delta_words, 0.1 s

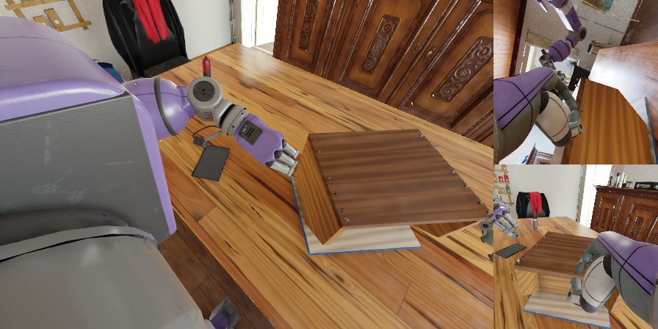R 333 291 74, -49 84 23, 6 -22 97, 1, tips 18 35 107, 18 59 108, 6 43 74, -10 40 66. L 90 339 251, 71 70 0, -40 40 83, 0, tips 18 -39 106, 19 -52 108, 7 -44 70, -10 -41 62. Base. Head 44 52. Camera 548, 0 79 61, 100 0 0

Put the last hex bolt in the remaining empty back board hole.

R right 0 tipaway 0 open 1t500500500i501500500m500500500r500500500 L right 13 up 9 near 9 tipaway 3 cw 6 tipright 4t500499500i500500500m500500500r500500500 B500500500
